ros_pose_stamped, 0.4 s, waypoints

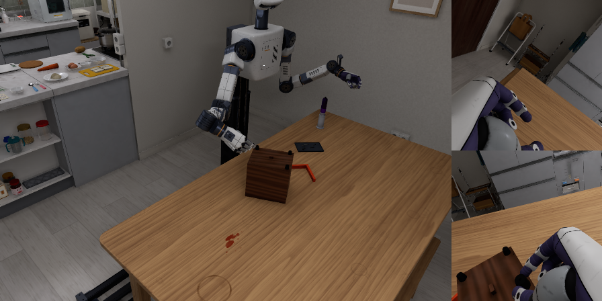R 504 -595 276, 23 76 -61, 96 -28 1, 5, tips 15 33 124, 15 61 125, 7 44 70, -10 41 62, -21 40 56. L 498 381 270, 60 -72 -35, -77 -64 0, 15, tips 15 -26 124, 15 -68 125, 6 -44 74, -10 -40 66, -21 -39 59. Base. Camera 1317 -1639 1065, -57 62 -53, 73 69 2
right_pose: {position: {x: 0.5043, y: -0.5954, z: 0.2759}, orientation: {x: -0.718, y: -0.538, z: -0.356, w: 0.262}}
right_gripper: {position: 0.0047}
right_thumb: {thumb_x: 0.0152, thumb_y: 0.0328, thumb_z: 0.1243}
right_index: {index_x: 0.0154, index_y: 0.0610, index_z: 0.1252}
right_middle: {middle_x: 0.0067, middle_y: 0.0439, middle_z: 0.0699}
right_ring: {ring_x: -0.0100, ring_y: 0.0413, ring_z: 0.0618}
right_little: {little_x: -0.0209, little_y: 0.0395, little_z: 0.0564}
left_pose: {position: {x: 0.4978, y: 0.3806, z: 0.2696}, orientation: {x: 0.744, y: -0.346, z: 0.518, w: 0.243}}
left_gripper: {position: 0.0152}
left_thumb: {thumb_x: 0.0148, thumb_y: -0.0258, thumb_z: 0.1242}
left_index: {index_x: 0.0154, index_y: -0.0684, index_z: 0.1254}
left_middle: {middle_x: 0.0063, middle_y: -0.0436, middle_z: 0.0743}
left_ring: {ring_x: -0.0096, ring_y: -0.0405, ring_z: 0.0658}
left_little: {little_x: -0.0208, little_y: -0.0393, little_z: 0.0594}
base: {forward: 0.0000, left: 0.0000, turn_left: 0.000}

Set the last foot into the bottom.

right_pose: {position: {x: 0.5044, y: -0.5953, z: 0.2431}, orientation: {x: -0.753, y: -0.488, z: -0.372, w: 0.237}}
right_gripper: {position: 0.0000}
right_thumb: {thumb_x: 0.0159, thumb_y: 0.0356, thumb_z: 0.1242}
right_index: {index_x: 0.0158, index_y: 0.0583, index_z: 0.1242}
right_middle: {middle_x: 0.0067, middle_y: 0.0439, middle_z: 0.0700}
right_ring: {ring_x: -0.0101, ring_y: 0.0414, ring_z: 0.0610}
right_little: {little_x: -0.0205, little_y: 0.0395, little_z: 0.0565}
left_pose: {position: {x: 0.4977, y: 0.3807, z: 0.2696}, orientation: {x: 0.744, y: -0.346, z: 0.518, w: 0.243}}
left_gripper: {position: 0.0151}
left_thumb: {thumb_x: 0.0149, thumb_y: -0.0258, thumb_z: 0.1243}
left_index: {index_x: 0.0154, index_y: -0.0689, index_z: 0.1255}
left_middle: {middle_x: 0.0063, middle_y: -0.0437, middle_z: 0.0737}
left_ring: {ring_x: -0.0096, ring_y: -0.0405, ring_z: 0.0659}
left_little: {little_x: -0.0207, little_y: -0.0386, little_z: 0.0589}
base: {forward: 0.0000, left: -0.0001, turn_left: 0.000}
